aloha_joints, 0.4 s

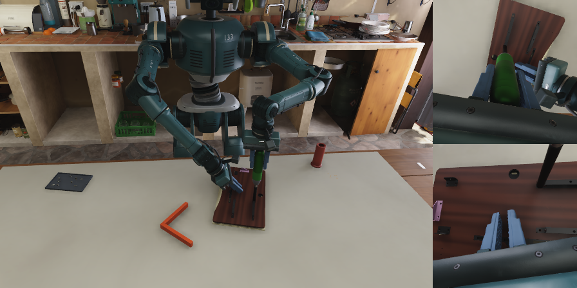R joints 80 8 -131 73 -29 17 -74, 456 76 791, 1 65 -76, 100 -1 0, 11. L joints 78 28 -83 83 -101 90 43, 519 122 949, 1 1 -100, -21 -98 -1, 33. Torso joints 444. Base. Camera 1277 -111 1543, -83 10 -55, 10 99 2
[1.364, 0.481, -1.457, 1.449, -1.763, 1.565, 0.745, 0.30, 1.401, 0.132, -2.286, 1.272, -0.508, 0.289, -1.291, 0.10, 0.444, 0.000, 0.000, 0.000]

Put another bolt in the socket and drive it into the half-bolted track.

[1.417, 0.494, -1.423, 1.482, -1.714, 1.632, 0.759, 0.00, 1.403, 0.130, -2.289, 1.271, -0.508, 0.288, -1.287, 0.11, 0.444, 0.000, 0.000, 0.000]
